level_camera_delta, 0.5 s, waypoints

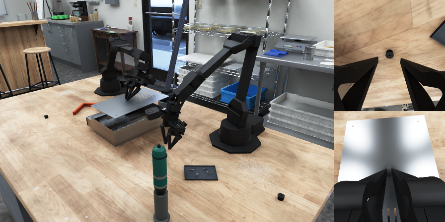R -185 430 1096, -37 85 -38, -71 1 71, 7. L -8 530 854, -24 96 -11, 35 -1 -94, 40. Camera 587, -1 41 91, 100 2 0

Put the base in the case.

R497514502499503502493 L500500500500500500500
